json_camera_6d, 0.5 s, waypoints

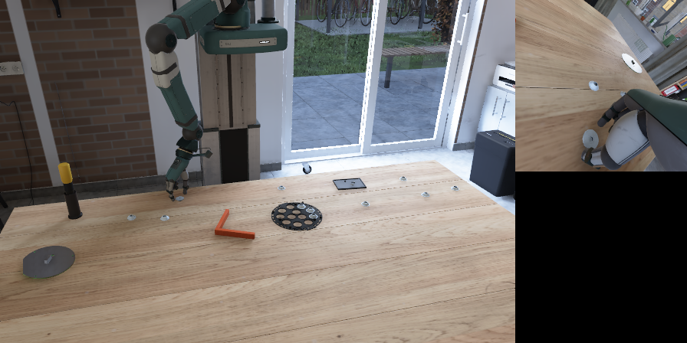R -291 85 1576, 4 88 47, -63 39 -67, 26, tips 15 18 125, 15 75 126, 6 43 74. Base. Camera 803, -1 -89 -45
{"arm": {"position": [-0.291, 0.085, 1.576], "rotation": [0.775, 0.275, -0.569, -0.631, 0.387, -0.672], "gripper": 0.026, "thumb": [0.015, 0.018, 0.125], "index": [0.015, 0.075, 0.126], "middle": [0.006, 0.043, 0.074]}, "base": [0.000, 0.000, 0.000]}

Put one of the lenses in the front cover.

{"arm": {"position": [-0.291, 0.095, 1.583], "rotation": [0.775, 0.279, -0.568, -0.632, 0.380, -0.676], "gripper": 0.026, "thumb": [0.015, 0.018, 0.125], "index": [0.015, 0.075, 0.126], "middle": [0.006, 0.044, 0.074]}, "base": [0.000, 0.000, 0.000]}
